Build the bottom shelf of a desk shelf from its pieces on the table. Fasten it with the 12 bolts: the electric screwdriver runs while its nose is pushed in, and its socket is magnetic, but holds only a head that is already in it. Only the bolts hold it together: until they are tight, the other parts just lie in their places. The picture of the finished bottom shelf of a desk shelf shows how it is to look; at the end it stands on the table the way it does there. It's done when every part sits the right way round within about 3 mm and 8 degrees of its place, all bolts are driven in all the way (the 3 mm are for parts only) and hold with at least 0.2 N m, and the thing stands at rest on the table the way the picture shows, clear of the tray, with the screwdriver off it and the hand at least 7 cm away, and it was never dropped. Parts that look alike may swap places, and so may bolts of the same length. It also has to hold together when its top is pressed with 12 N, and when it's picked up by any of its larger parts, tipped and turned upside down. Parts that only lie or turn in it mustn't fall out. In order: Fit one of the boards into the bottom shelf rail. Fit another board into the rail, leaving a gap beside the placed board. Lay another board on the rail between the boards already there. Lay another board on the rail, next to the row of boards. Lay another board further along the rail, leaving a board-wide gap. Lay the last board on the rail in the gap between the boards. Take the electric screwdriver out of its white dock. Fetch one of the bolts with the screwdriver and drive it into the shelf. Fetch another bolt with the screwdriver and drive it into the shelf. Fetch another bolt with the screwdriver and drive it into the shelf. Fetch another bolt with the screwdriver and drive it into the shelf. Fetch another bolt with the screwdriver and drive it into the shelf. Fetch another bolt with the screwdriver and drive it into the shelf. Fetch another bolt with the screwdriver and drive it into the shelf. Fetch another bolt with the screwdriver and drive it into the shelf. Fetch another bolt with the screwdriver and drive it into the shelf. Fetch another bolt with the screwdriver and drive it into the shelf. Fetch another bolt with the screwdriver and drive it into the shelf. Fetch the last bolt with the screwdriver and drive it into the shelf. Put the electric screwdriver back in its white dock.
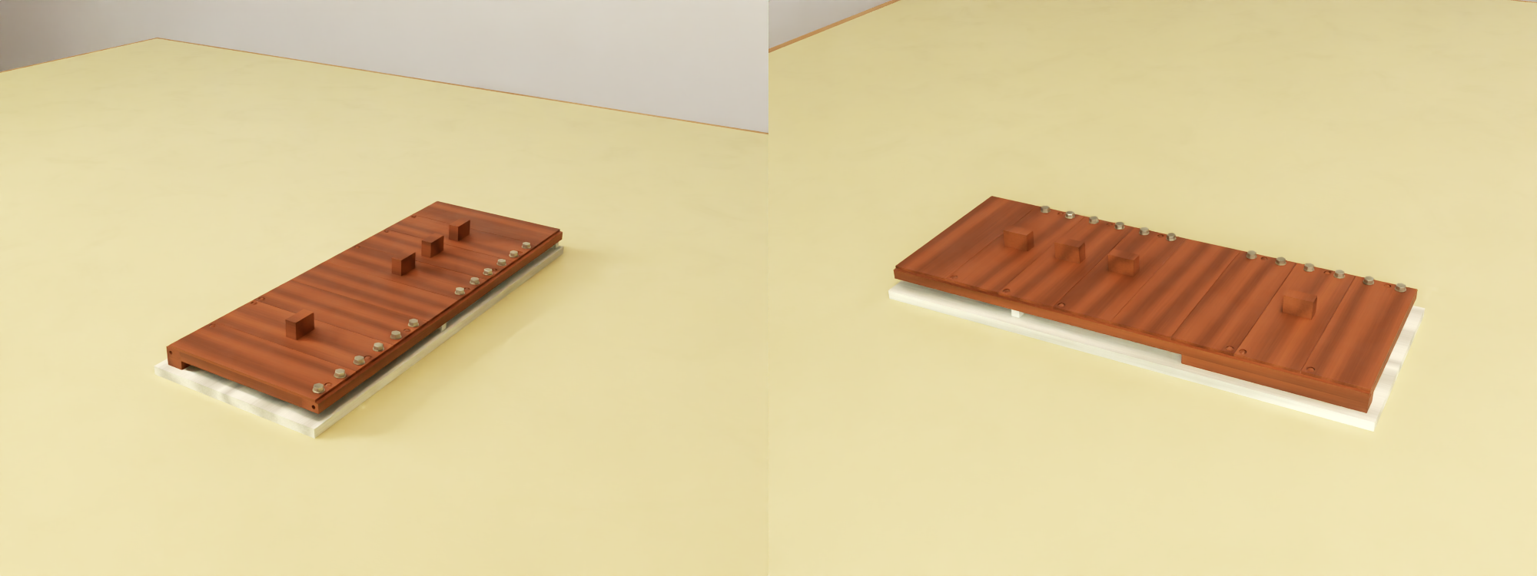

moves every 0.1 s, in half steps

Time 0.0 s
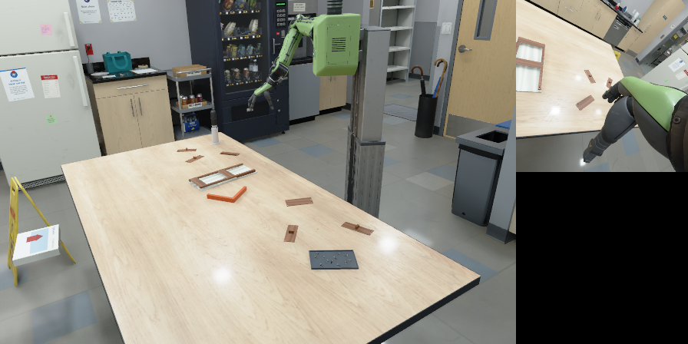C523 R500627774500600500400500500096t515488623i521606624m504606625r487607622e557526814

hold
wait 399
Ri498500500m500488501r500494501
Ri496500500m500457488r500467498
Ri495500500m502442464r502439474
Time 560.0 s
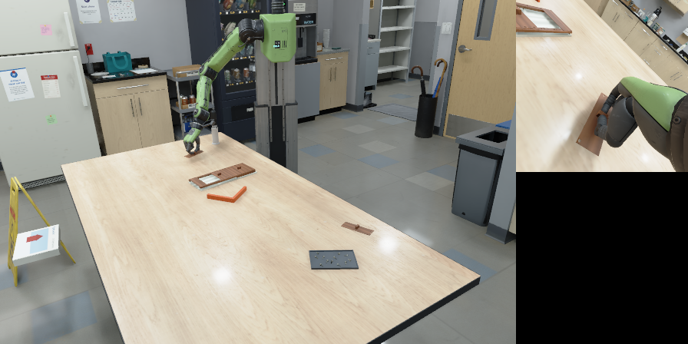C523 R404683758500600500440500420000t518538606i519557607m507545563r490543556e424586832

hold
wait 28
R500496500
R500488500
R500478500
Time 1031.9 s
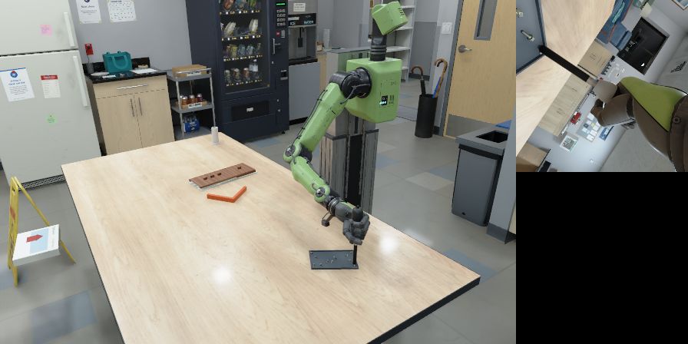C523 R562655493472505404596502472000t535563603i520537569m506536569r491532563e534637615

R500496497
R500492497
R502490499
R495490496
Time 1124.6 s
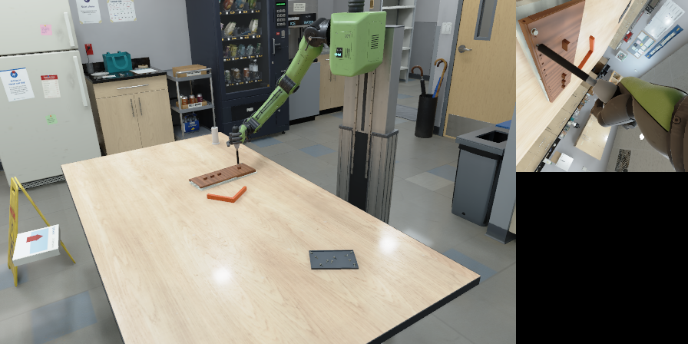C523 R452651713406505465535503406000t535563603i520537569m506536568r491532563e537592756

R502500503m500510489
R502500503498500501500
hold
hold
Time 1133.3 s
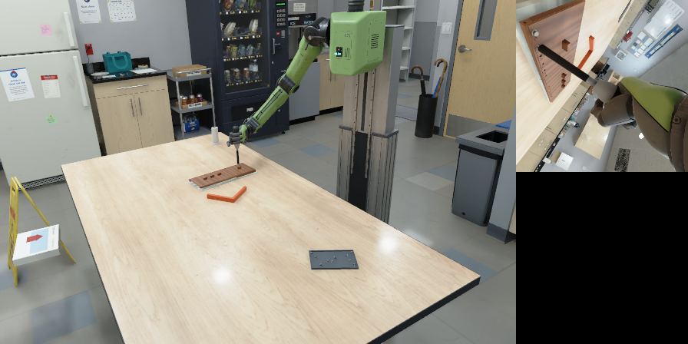C523 R452651713406504465535503406000t535563603i519537569m505536569r490532563e537592756

Ri501507489
R500502500
R498504501500500500500m501510489r500511491
R498508501500502500500
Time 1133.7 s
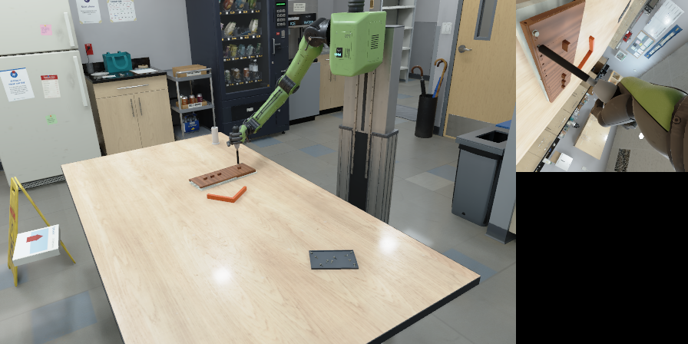C523 R452651713406505465535502406000t535563603i519537569m505536569r490532563e537592756

R498508501500504500500
R498508501i502507489
hold
hold
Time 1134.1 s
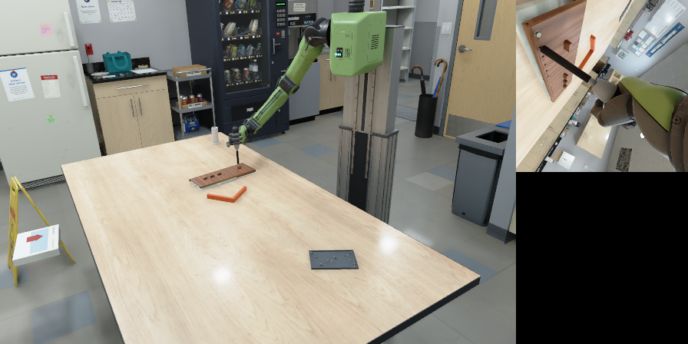C523 R452652713406505466534502406000t535563603i520537569m506536569r491532563e537592755

hold
R501506502
hold
hold
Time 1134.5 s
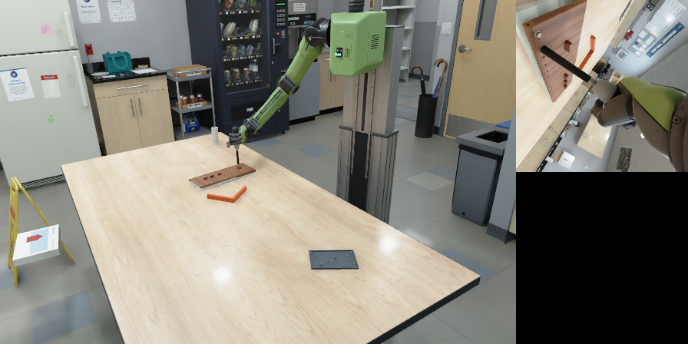C523 R452652714406506466534502406000t535563603i520537569m506536569r491532563e537593755

Rm500510489
Rr499511491
hold
hold
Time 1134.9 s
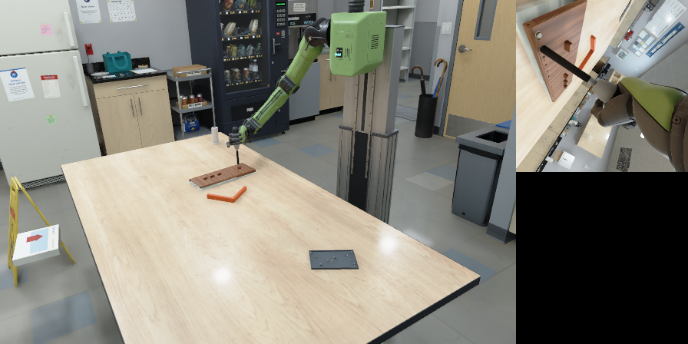C523 R452652714406505466534502406000t535563603i520537569m506536569r491532563e537593755

R501506502
Ri501507488
hold
hold
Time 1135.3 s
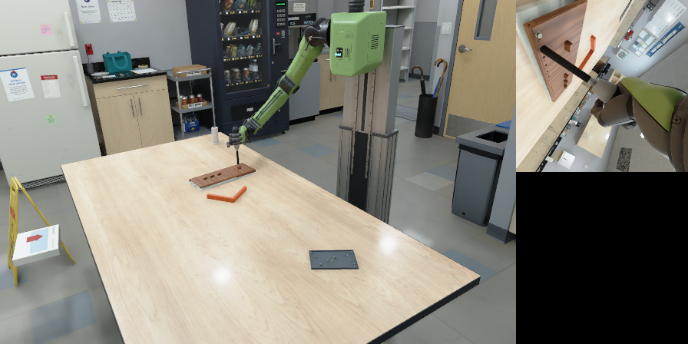C523 R452652714406505466534502406000t535563603i520537569m506536569r491532563e537593755

R501506502500502503500m499510489
hold
R501506502
hold
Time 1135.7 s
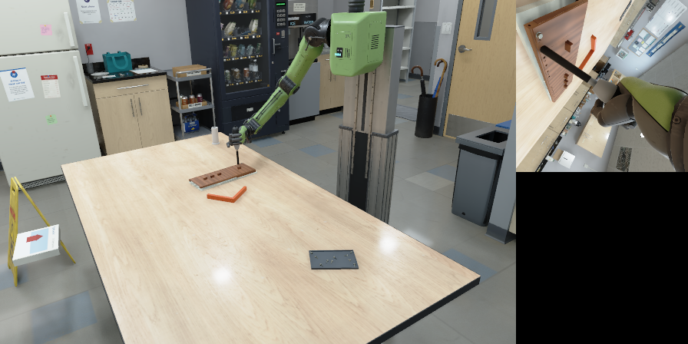C523 R452652714406505467533502406000t535563603i520537569m505536569r491532563e537593755

hold
R501506502
Rm500510488
hold
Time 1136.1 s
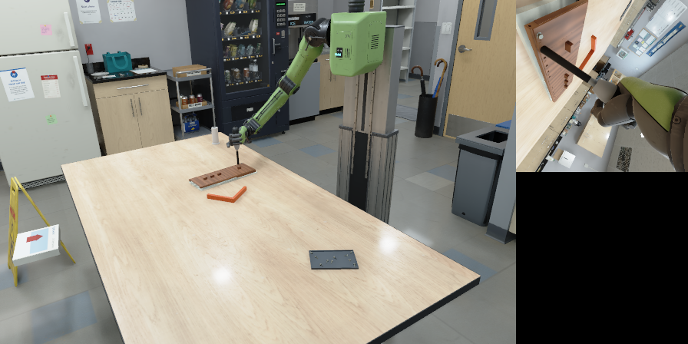C523 R452652714406505467533502406000t535563603i520537569m505536569r491532563e537593755

Rr498511491
R501506502m501510489
hold
hold
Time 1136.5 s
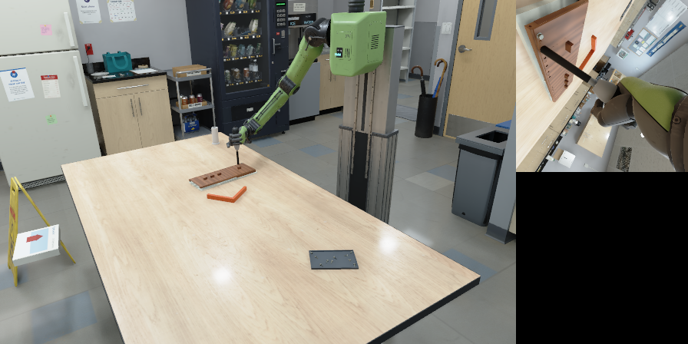C523 R452653714406505467533502406000t535563603i520537569m505536569r490532563e537593755

Rr499511491
Ri501507488
hold
hold
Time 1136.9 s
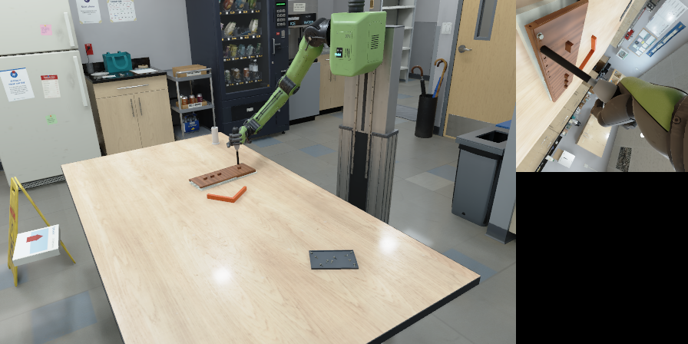C523 R452653714406505467533502406000t535563603i520537569m506536569r490532563e537593755

Rr500511491
hold
hold
hold
Rm500509488
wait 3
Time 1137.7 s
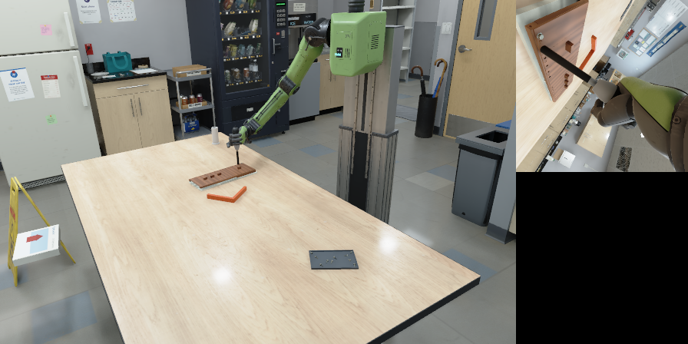C523 R452653714406505467533503406000t535563603i520537569m506536569r491533563e537593755

hold
hold
Rr499511490
hold
hold
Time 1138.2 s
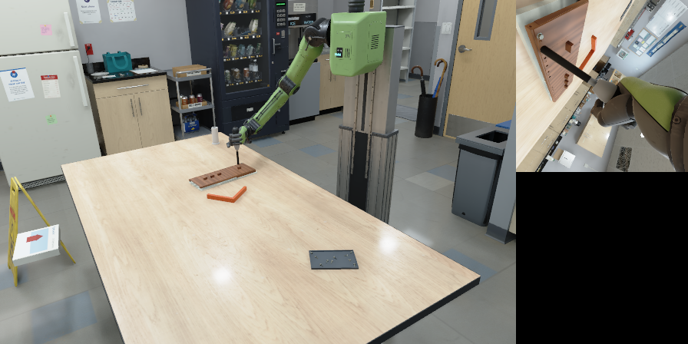C523 R452653714406505467533503406000t535563603i520537569m506536568r491532563e537593755

R501504502
R503500500498500501500
R503498500498498501500
R503496500
R505498494505498504500
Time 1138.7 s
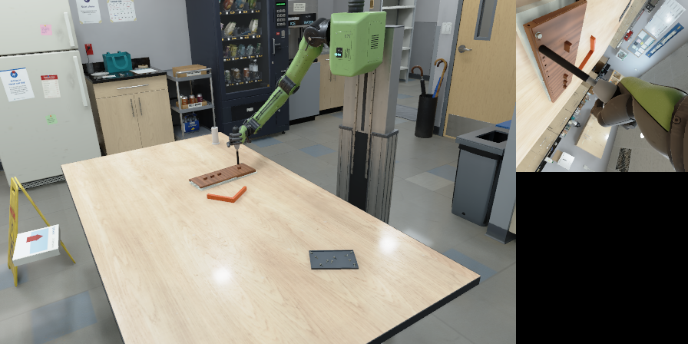C523 R452652714406505466535502406000t535563603i520537569m506536568r491532563e537592756

R509500483515498506500
R513500475522498508500
R514502472524500512500r499511491
R514504469526500510500m499510489
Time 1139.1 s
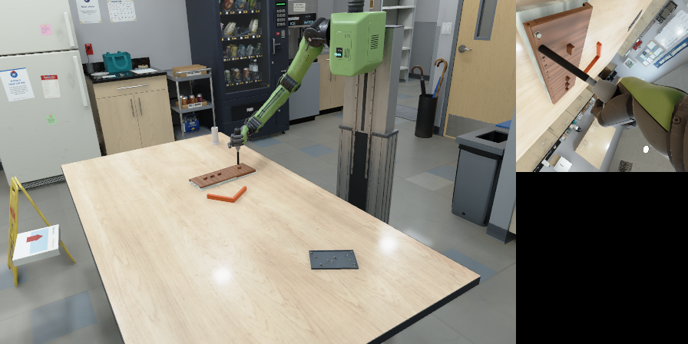C523 R454652709406504465535517408000t535563603i520537569m506536568r491532563e539591759

R514506469526502510500
R512506470526502510500
R512508470526502510500
R512508473526502510500m500510489
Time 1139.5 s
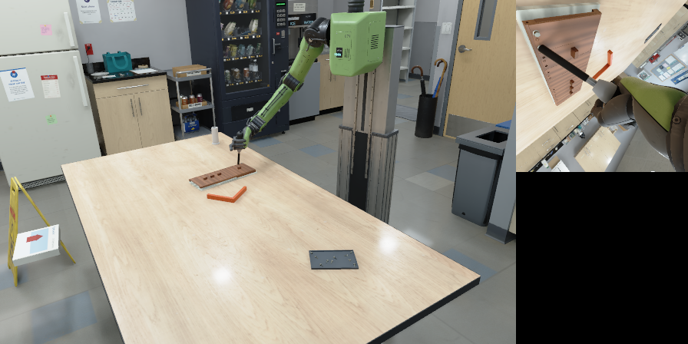C523 R457653703406503467532538413000t535563603i520537569m505536569r491532563e543590761

R510508477523502510500
R508504484515502506500
R504496492507500502500
R499490498502498499500
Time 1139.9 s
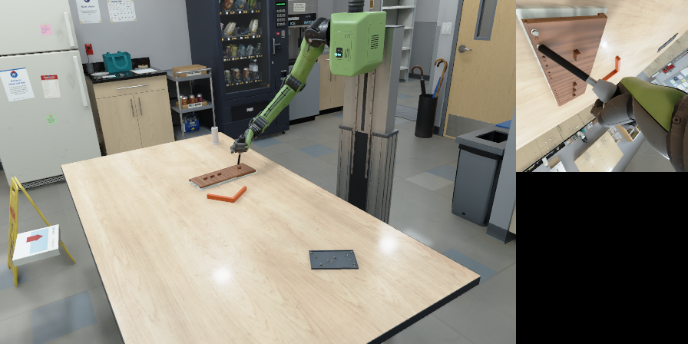C523 R458654699405502469528549418000t535563603i520537569m505536569r491532563e545592761

R492486499
R492488499m501510489
hold
hold
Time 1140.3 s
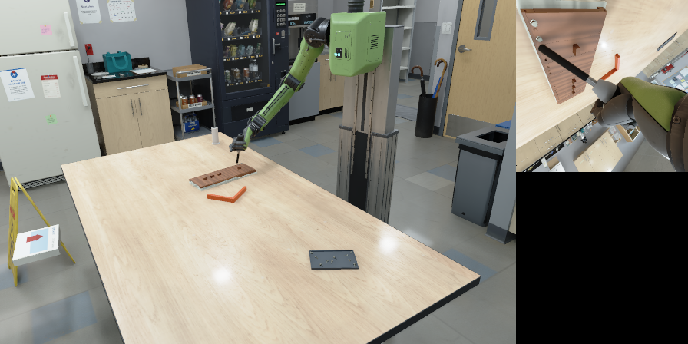C523 R456652699405502468529549418000t535563603i520537569m506536569r491532563e544590762

hold
hold
hold
R500498500
Rm500510489
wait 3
Rr499512492
Rm499510489
hold
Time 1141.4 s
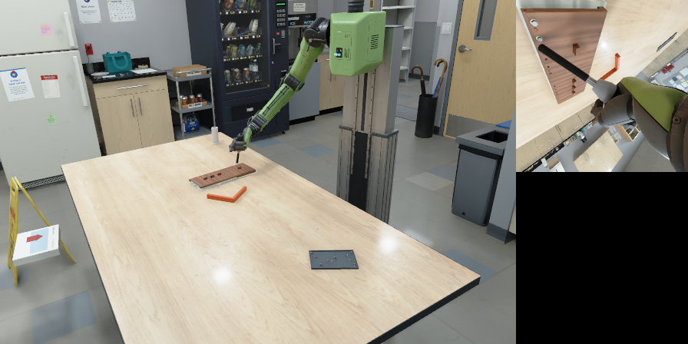C523 R456652699405502468529549418000t535563603i520537569m505536569r491533563e544590761

hold
Rr499511491
hold
hold
Rm500510488
hold
hold
hold
hold
Rr499511490
hold
Rm501510488
hold
hold
hold
hold
hold
hold
Rm500510489
hold
hold
hold
Rm499510489
Rr498511491
hold
hold
hold
hold
Rr499511491
hold
Rm500510489
hold
hold
Rm501510489r500511491
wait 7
Rm500510488
Rr499511491
hold
Rm499510489
hold
Rr498511491
hold
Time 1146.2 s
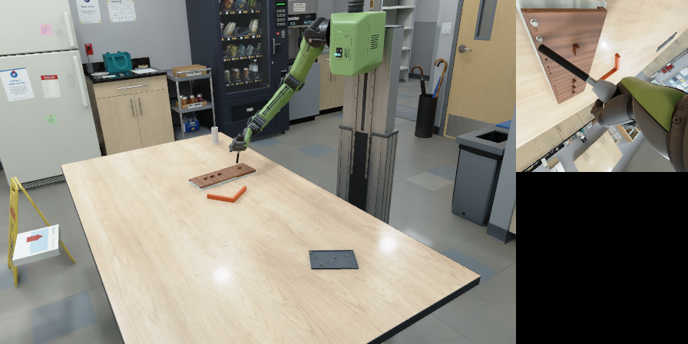C523 R456652699405502468529549418000t535563603i520537569m505536569r491532563e544590761

hold
hold
hold
hold
hold
Rm500510489
Rr500512491
hold
Rm501510488
hold
hold
hold
hold
hold
Rr498511491
Rm500510489
hold
hold
hold
Rm499510488
hold
hold
Rr499511491
hold
hold
hold
Rm500510489
Rr500511491
hold
hold
Rm501510488
hold
hold
Rr499511491
hold
hold
Rm500510489
hold
hold
Rm499510488r498511491
hold
hold
hold
hold
Rr499511491
hold
hold
Rm500510489
hold
hold
hold
Rm501510488r500511491
hold
hold
hold
hold
hold
Rr499511491
Rm500510489
hold
hold
Rm499510488
hold
Rr498511491
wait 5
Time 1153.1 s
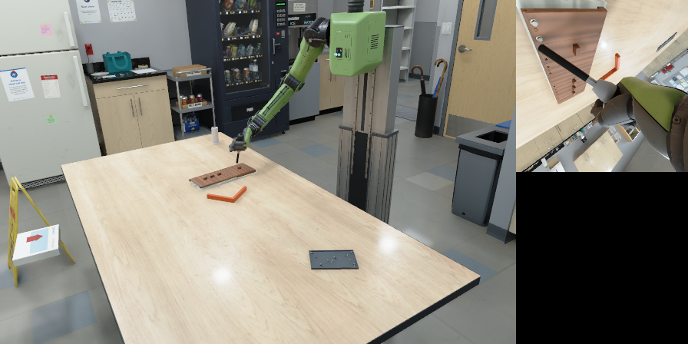C523 R456652699405502468529549418000t535563603i520537569m505536569r490532563e544590761

R503490500
R503474500m500510489e500474500
R500456500r499511491e500458500
R501446502e500446500
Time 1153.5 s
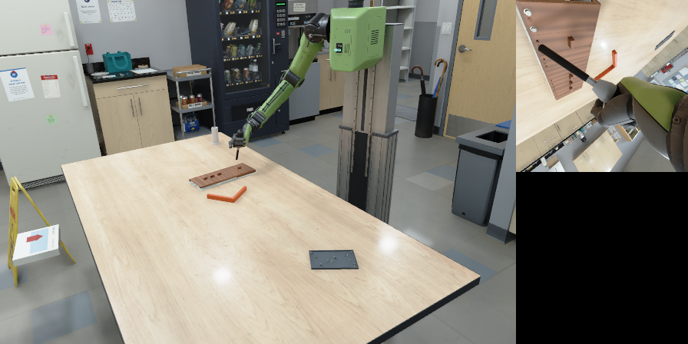C523 R456646699405502468529549418000t535563603i520537569m505536569r490532563e544586762

R503444500e500444500
R503450500m501510488e502450499
R501462502r500511490e502462496
hold
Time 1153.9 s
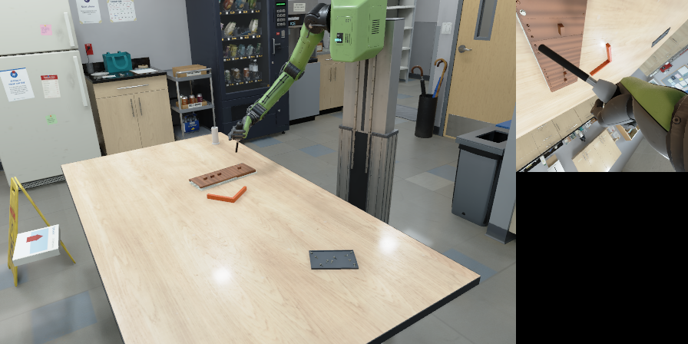C523 R456637699405502468529549418000t535563603i520537569m506536569r491532563e544576762

hold
hold
Rr499511491
R502496499m500510489
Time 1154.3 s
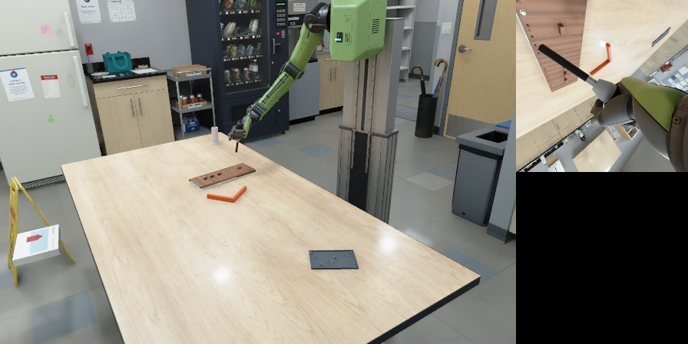C523 R456638699405502468529549418000t535563603i520537569m506536568r491532563e544576761

hold
hold
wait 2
R500498497m499510489 B500500504
R503494490500500500500 B500500512
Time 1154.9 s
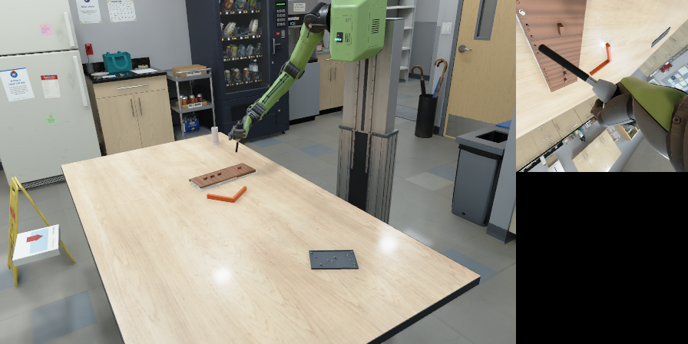C523 R456637698405502468529549418000t535563603i520537569m506536569r491532563e544576761

R505490481 B500500521
R508486474500498503500 B500500529
R509486470r498511491 B500500536
R509486473498500501500 B500500543
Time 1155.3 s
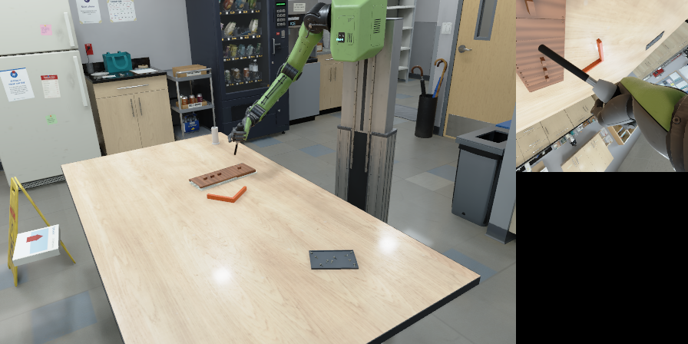C523 R458635682408500460535549420000t535563603i520537569m505536569r491532563e539577755

R510486474498500501500 B500500550
R512488476m500510489 B500500557
R513488477500500503500 B500500562
R512488480 B500500567
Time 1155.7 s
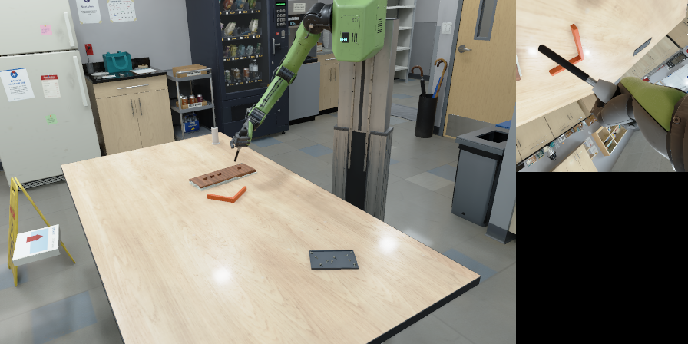C523 R462633657415498448545549425000t535563603i520537569m505536569r490532563e531578743

R512490483498498501500 B500500572
R512490486r499511491 B500500577
R511492489498500501500 B500500581
R510492490m501510489 B500500583
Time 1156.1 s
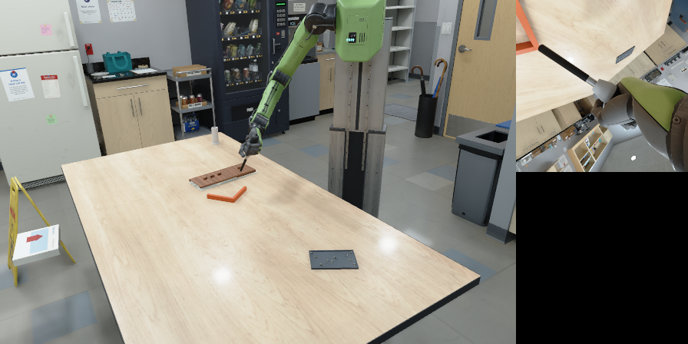C523 R478631620430496428561549438000t535563603i520537569m505536568r490532563e523580724

R509494493 B500500585
R509494495r500512491 B500500586
B500500586
Rm500510489 B500500586
